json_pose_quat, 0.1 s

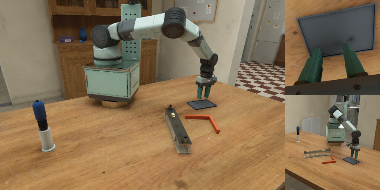R -124 517 48, 0 0 -100, 54 -84 0, 40. Camera 911 387 472, -89 -21 -40, -24 97 2
{"arm": {"position": [-0.124, 0.517, 0.048], "rotation": [0.001, -0.960, -0.281, -0.002], "gripper": 0.040}}

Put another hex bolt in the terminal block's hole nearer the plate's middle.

{"arm": {"position": [-0.140, 0.528, 0.046]}}
